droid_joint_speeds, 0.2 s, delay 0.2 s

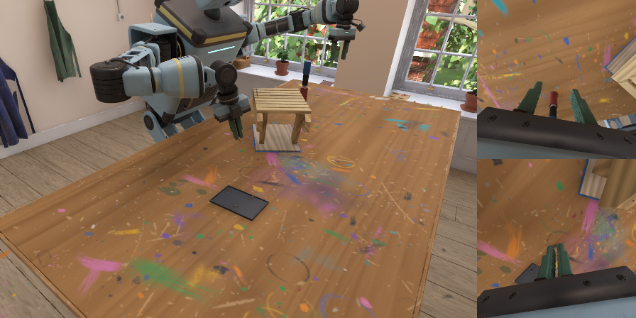R joints 115 67 -86 126 -95 78 89, 448 -265 126, 17 16 -97, 47 85 22, 6. L joints 140 60 -91 89 100 -106 1, 521 399 281, 0 -1 -100, -49 -87 0, 52. Torso joints 366. Base. Camera 974 -1011 563, -50 71 -50, 81 58 2

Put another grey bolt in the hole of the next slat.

[0.04, -0.39, 0.18, -0.09, 0.81, 0.13, 0.57, 1.00, 0.00, 0.00, 0.00, -0.01, 0.00, 0.00, -0.01, 0.53, 0.000, 0.000, 0.000, 0.00]
